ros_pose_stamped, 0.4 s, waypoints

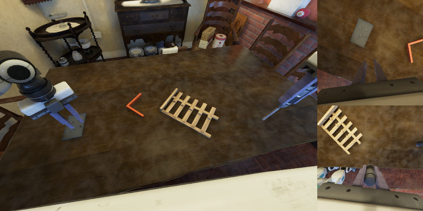R 349 -487 282, 0 0 -100, -2 -100 0, 29. L 424 295 168, -1 0 -100, 62 -78 -1, 28. Base. Head -7 53. Camera 144 -9 595, 60 -8 -80, -13 -99 0
right_pose: {position: {x: 0.3493, y: -0.4870, z: 0.2818}, orientation: {x: 1.000, y: -0.010, z: -0.002, w: 0.001}}
right_gripper: {position: 0.0291}
left_pose: {position: {x: 0.4244, y: 0.2954, z: 0.1683}, orientation: {x: -0.944, y: -0.330, z: 0.003, w: 0.002}}
left_gripper: {position: 0.0277}
base: {forward: 0.0000, left: 0.0000, turn_left: 0.000}
head: {pan: -0.127, tilt: 0.920}

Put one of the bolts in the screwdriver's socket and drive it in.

right_pose: {position: {x: 0.3699, y: -0.4727, z: 0.2815}, orientation: {x: 1.000, y: 0.011, z: -0.002, w: -0.003}}
right_gripper: {position: 0.0000}
left_pose: {position: {x: 0.4115, y: 0.3129, z: 0.1680}, orientation: {x: -0.937, y: -0.348, z: 0.005, w: -0.001}}
base: {forward: 0.0045, left: 0.0000, turn_left: -0.078}
